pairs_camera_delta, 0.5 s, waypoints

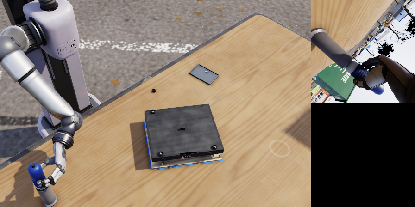R -345 223 953, -77 57 -28, 63 60 -50, 31, tips 13 20 104, 18 62 105, 3 63 105, -11 64 102. Base. Camera 1788, 1 -64 -77

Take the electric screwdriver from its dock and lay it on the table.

position x=+0 y=-30 z=-34 rotation rx=-0.1 ry=+0.0 rz=+0.1 grip=-15 thumb thumb_x=+1 thumb_y=+17 thumb_z=-5 index index_x=-1 index_y=-10 index_z=-2 middle middle_x=+0 middle_y=-4 middle_z=-1 ring ring_x=+0 ring_y=-2 ring_z=-1 | base forward=+0 left=+0 turn_left=+0.0
